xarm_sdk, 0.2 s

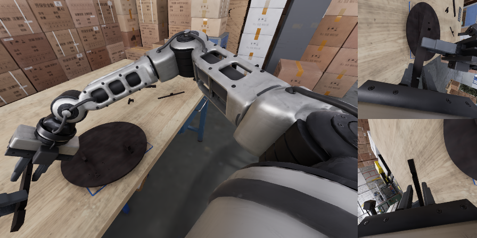R 479 68 146, 17 72 -68, -15 -66 -74, 24. L 418 93 148, 20 -68 -70, -17 -73 66, 23. Base. Head -46 40. Camera 99 -61 463, 53 -55 -64, -72 -70 0
right.set_servo_cartesian([478.6, 67.7, 145.9, -132.5, -0.2, -13.0])
right.set_gripper_position(186)
left.set_servo_cartesian([417.7, 93.2, 147.9, 136.5, -15.1, 0.9])
left.set_gripper_position(175)
base.move(0.0, 0.0, 0.0)
head.move(-45.9, 39.9)

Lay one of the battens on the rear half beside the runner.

right.set_servo_cartesian([478.6, 67.6, 146.2, -132.5, -0.3, -12.9])
right.set_gripper_position(116)
left.set_servo_cartesian([417.7, 93.2, 148.0, 136.5, -15.1, 1.0])
left.set_gripper_position(106)
